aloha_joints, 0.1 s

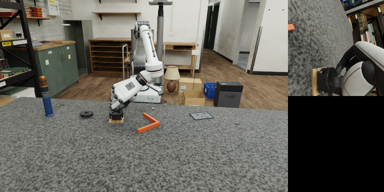R joints -16 27 93 -81 80 45, 663 -30 60, -26 -50 -83, 83 -56 8, 0, tips 24 51 154, 26 80 156, 9 63 90, -14 59 80, -31 59 73. Torso joints 330. Base. Camera 1521 212 487, -92 -11 -36, -12 99 1
[-0.279, 0.480, 1.629, -1.414, 1.399, 0.783, 0.00, 0.024, 0.051, 0.154, 0.026, 0.080, 0.156, 0.009, 0.063, 0.090, -0.014, 0.059, 0.080, -0.031, 0.059, 0.073, 0.330, 0.000, 0.000, 0.000]

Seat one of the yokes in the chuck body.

[-0.298, 0.525, 1.584, -1.468, 1.485, 0.732, 0.00, 0.026, 0.064, 0.147, 0.028, 0.067, 0.149, 0.009, 0.064, 0.089, -0.015, 0.060, 0.080, -0.030, 0.059, 0.072, 0.330, 0.000, 0.000, 0.000]
